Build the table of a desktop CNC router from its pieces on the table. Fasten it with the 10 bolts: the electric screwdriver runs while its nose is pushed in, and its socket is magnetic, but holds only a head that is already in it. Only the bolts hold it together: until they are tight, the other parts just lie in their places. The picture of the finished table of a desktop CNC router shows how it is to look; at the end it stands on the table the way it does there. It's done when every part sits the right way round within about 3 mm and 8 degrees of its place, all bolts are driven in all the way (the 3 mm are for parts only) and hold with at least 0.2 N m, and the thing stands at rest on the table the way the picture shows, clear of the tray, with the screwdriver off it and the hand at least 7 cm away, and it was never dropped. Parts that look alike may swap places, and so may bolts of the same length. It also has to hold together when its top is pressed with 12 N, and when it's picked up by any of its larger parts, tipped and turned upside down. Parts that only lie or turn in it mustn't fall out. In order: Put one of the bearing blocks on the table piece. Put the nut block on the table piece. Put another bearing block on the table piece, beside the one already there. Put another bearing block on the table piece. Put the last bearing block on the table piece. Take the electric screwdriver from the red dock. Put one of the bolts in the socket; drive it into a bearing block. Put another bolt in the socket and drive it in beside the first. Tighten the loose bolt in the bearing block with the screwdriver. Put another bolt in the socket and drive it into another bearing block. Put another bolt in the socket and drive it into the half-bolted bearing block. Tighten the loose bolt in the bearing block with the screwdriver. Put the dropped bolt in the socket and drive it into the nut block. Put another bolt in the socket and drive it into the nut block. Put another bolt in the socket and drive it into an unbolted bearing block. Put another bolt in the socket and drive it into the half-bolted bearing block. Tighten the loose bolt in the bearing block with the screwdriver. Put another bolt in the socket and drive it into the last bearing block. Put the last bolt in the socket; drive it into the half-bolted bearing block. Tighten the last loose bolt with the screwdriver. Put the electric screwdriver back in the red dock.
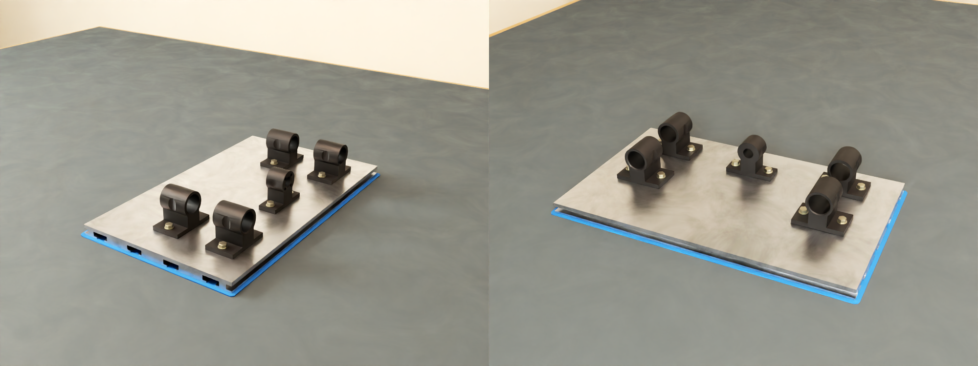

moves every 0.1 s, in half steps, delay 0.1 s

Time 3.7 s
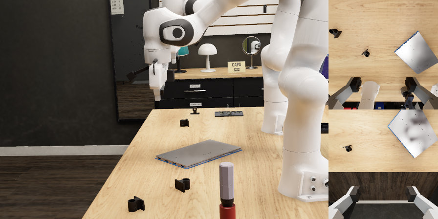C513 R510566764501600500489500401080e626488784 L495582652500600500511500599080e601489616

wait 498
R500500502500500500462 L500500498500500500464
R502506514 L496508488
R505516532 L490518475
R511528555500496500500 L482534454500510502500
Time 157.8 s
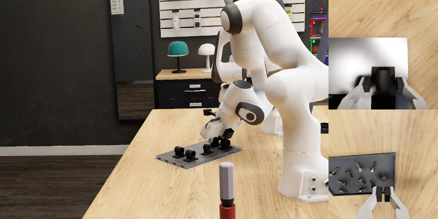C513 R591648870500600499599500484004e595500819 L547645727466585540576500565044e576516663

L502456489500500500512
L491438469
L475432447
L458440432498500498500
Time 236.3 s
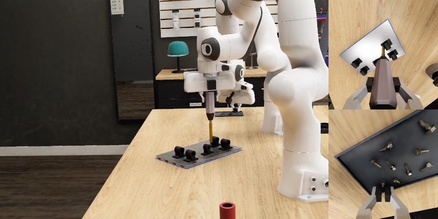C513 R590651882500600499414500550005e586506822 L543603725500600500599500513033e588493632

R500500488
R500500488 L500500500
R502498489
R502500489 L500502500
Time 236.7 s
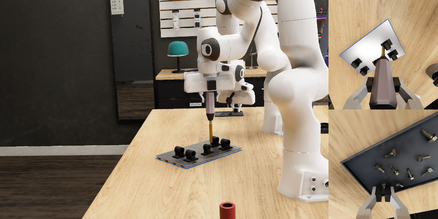C513 R590651879500600499414500550005e586506821 L543604725500600500599500513033e588493632

R503500495
hold
R502498502
hold
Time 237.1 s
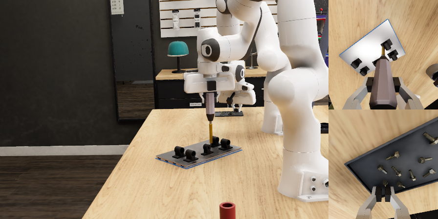C513 R590651879500600499414500550005e587505821 L543604725500600500599500513033e588493633

hold
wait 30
R498500500500500500507
R499500504500510500500 L500500500
R499502508500522500500 L498504502
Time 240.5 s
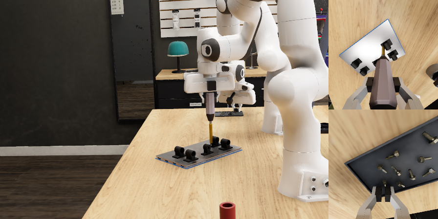C513 R590651879500600499414500551008e587505821 L543604725500600500599500513033e588493633

R499502506500520500500
L500502500
R500500502 L500500500
R500504502
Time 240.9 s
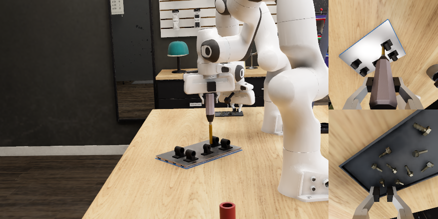C513 R590651880500600499420500560012e585506821 L543605725500600500599500513033e587494633

R500506500 L500500500
L500500500
R500502498
R497502494 L500500500
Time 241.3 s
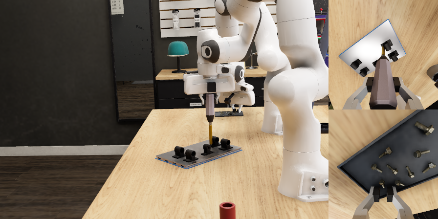C513 R590652880500600499420500560012e585507822 L543605725500600500599500513033e587494633

R497502494 L500502500
hold
hold
hold
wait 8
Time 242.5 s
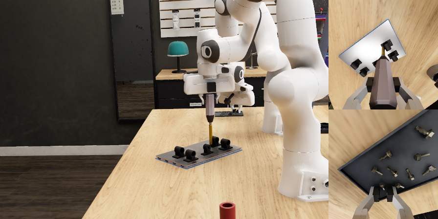C513 R590652879500600499420500560012e585507822 L543605725500600500599500513033e587494633

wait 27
R500500500500500500488 L500504500
L500508500
L500508500
L500508500
L500508500
hold
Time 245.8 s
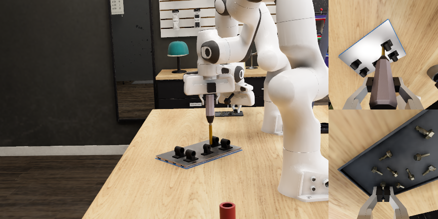C513 R590652879500600499420500560003e585507822 L543606725500600500599500513033e587494634

R500492500
R500476500 L500508500
R496450501
R489424498496500503500
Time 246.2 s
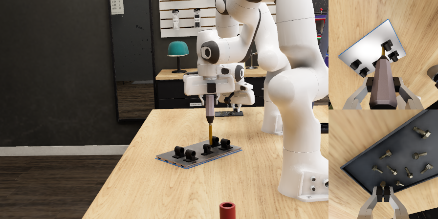C513 R590649879500600499420500560003e588503818 L543606725500600500599500513033e586494634

R474410490493498505500
R454416477487496508500
R431434465482496511500 L502508498
R418454459478494514500
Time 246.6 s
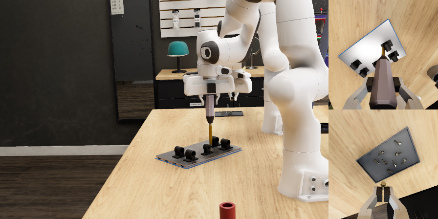C513 R584633877496600495419500559003e601494808 L542607725500600500599500513033e586494634

R409468454476494516500
R403478453475494518500 L500506500
R402484449475494518500 L500502500
R406486445474494516500 L500494498
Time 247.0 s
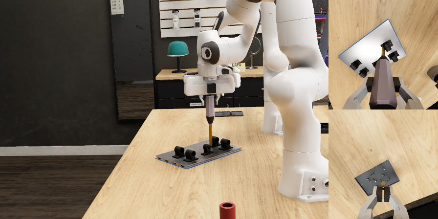C513 R566625868486597478417501556003e607492805 L543607725500600500599500513033e587494634

R409488438474494516500 L500480498
R411490432474494516500 L498462498
R416490425474494516500 L492434501498502498500
R422488420474494516500 L481416505498506500500
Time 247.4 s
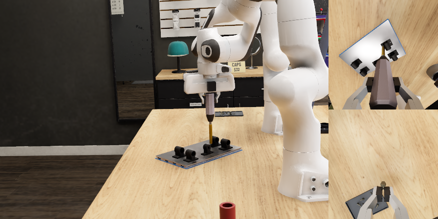C513 R546623855477589461415501552003e601493803 L543603725500600500599500513033e588493632

R425486417474494516500 L467406512500512500500
R431486414472494517500 L451406520500522500500
R436488409472494515500 L439412524500528500500
R442490408474494514500 L434418527500530500500
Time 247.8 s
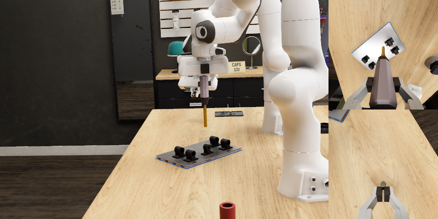C513 R529620836469576442412501548003e596494801 L534583728500600500600500500033e589492629

R448488405474494514500 L430420530500530500500
R453488402472494515500 L428424532500530500500
R459488399472494515500 L427430537502528500500
R466488396472494513500 L428438542502528502500e459530545
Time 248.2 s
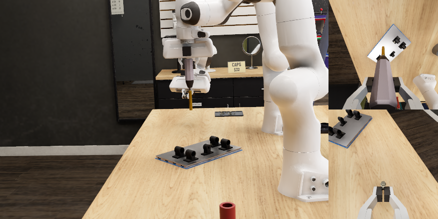C513 R520617818466563430410501544003e594495799 L522568733501600499598499480033e584495633

R474488395472494513500 L433454546500526502500
R478488394472496513500 L443476550500522502500
R482488392474496513500 L457494544500514500500
R482488392474494513500 L471502533500508500500
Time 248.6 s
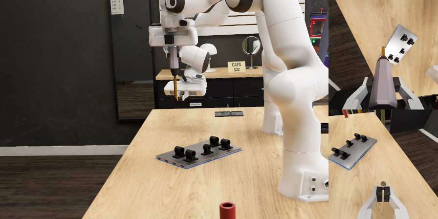C513 R514614797465544418408501540003e591495797 L508559743500600500592500462033e574502643

R482488392473494511500 L483502521
R482490392475496510500 L494502511
R480492394479498508500e475510470
R477494396485498507500
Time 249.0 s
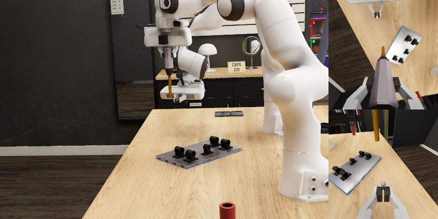C513 R509611771466524409407500536003e586497791 L503560748500600499591499458033e570507649

R476496405 L500496500
R476500419
R477502437
R482502454500502500500
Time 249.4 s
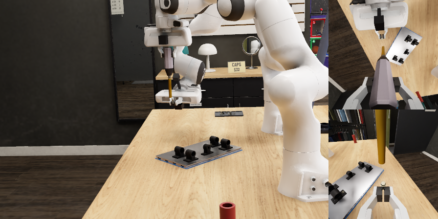C513 R505610752466519408406500534003e583498785 L503559748500600500591499459033e570507648

R489502471
R494502487
hold
hold
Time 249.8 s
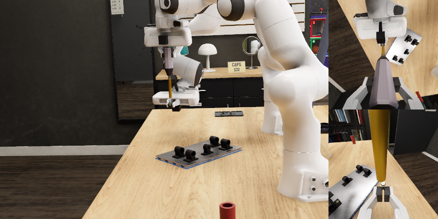C513 R502610747466519408406500535003e583499784 L503559748500600500591500459033e570507648

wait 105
L500500500
L496506499
L493510497
L493512497
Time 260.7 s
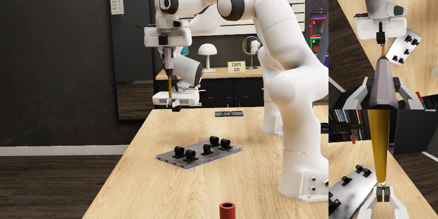C513 R502610747466519408406500535003e583499784 L503560748500600500591500458033e570507648

L498510498
L500508498
L500504498
L500502500
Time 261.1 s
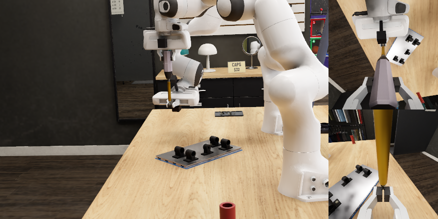C513 R502610747466519408406500535003e583499784 L502563747500600499591499459033e570507648

L500502500
L500504500
L500502500500492500500
L500500500500478500500
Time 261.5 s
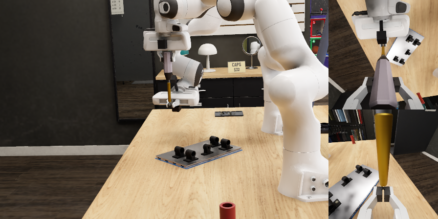C513 R502611747466519408406500535003e583499784 L502564747500600500591500459033e570507648

R500498500 L500500500500466500500
L500500500500462500500
L502500500500460500500
L502500498500460500500
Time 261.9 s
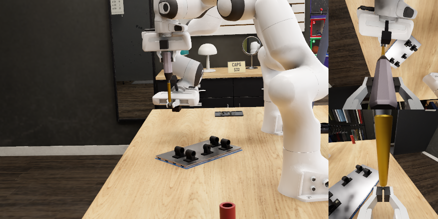C513 R502611747466519408406500535003e583499784 L502564747501600500599499483033e570507649

L500500498500462500500
L500500500500462500500
L500502500500462500500
L500500500500462500500
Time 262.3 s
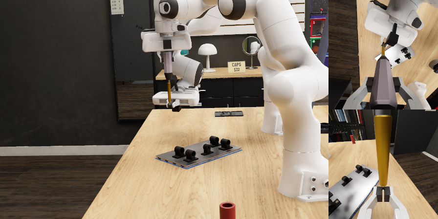C513 R502611747466519408406500535003e583499784 L502564747500600500599500513033e571506649

L500500502498462500500
L500500502500462500500
L500502500500462500500
L500498498500462500500
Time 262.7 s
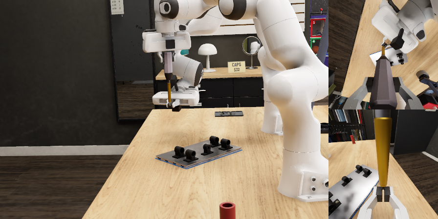C513 R502610747466519408406500535003e583499784 L502564747500600500593500538033e571507649

L500498500500462500500
L500498500500462500500
L500498500500470500500
L500498502500486500500
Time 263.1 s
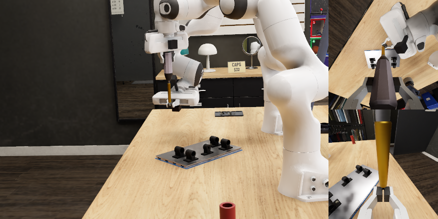C513 R502610747466519408406500535003e583499784 L502564747500600500576500565033e572507649

L500498500
L500498500500500500500
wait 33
R500500500500500500519
hold
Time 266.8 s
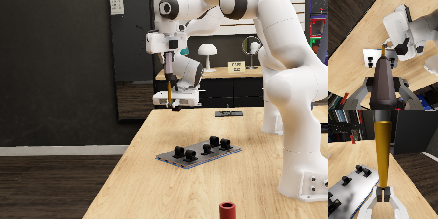C513 R502610747466519408406500535003e583499784 L502564747500600500574500568033e572507650

hold
hold
hold
hold
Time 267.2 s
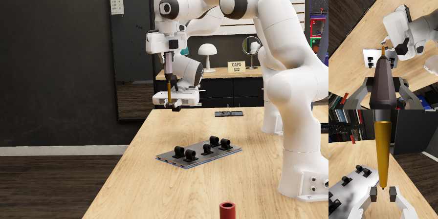C513 R502610747466519408406500535022e583499784 L502564747500600500574500568033e572507650

R504500510 L499498492
R508496525 L494498479
R514494548500500500486 L504504463500502500500
R520492574 L528514451500510500500
R521496592502498500500 L557524454500520500500
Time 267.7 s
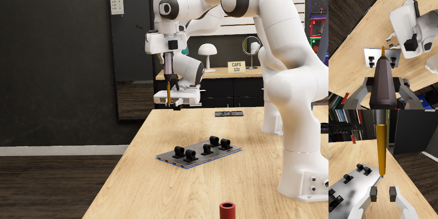C513 R505610754466519408406500535018e585498788 L503566742500600500575500566033e575502644

R517500601508496497500 L580530466500526500500
R515506603515492495500 L592532481500530498500
R514508607521488494500 L593530488500532500500
R514512607525486492500 L592532491498532500500
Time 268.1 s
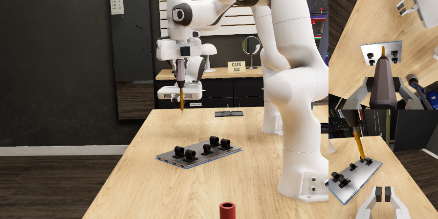C513 R508610772468525408405500533005e586497792 L517571736500600501585500553033e582496637

R512514608527486491500 L594536492498532498500
R514516607529486493500 L592540493500532498500
R518516607529486493500 L588544493500530500500
R521514604529486493500 L578552493500528500500
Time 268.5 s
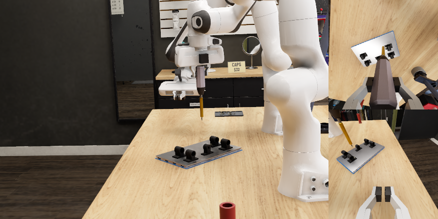C513 R512613798481545413402500522005e586498798 L539581733500600500596500528033e591492631

R527514603530486495500e493504507 L566564493500524498500
R531516602530486497500 L541568493500516498500
R535516600530484497500 L517564495
R537514599530486497500 L502550498
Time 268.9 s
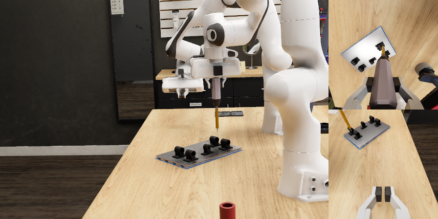C513 R519616819490563423401500512005e585499800 L551595732500600500599500513033e591493633

R541512599532486497500 L498536498500500500500
R547514598532486497500 L498520498
R550514595530486499500 L500508500
R558514592531486501500 L500500500
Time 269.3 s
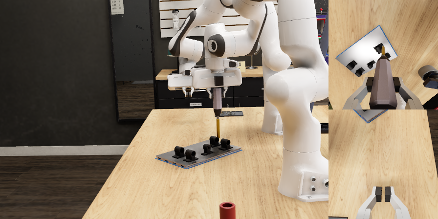C513 R528619840499578438400500502005e586499802 L551602732500600500599500513033e590494635

R563514587531486501500
R567514582531486501500
R572514579531486501500
R577512574531486503500
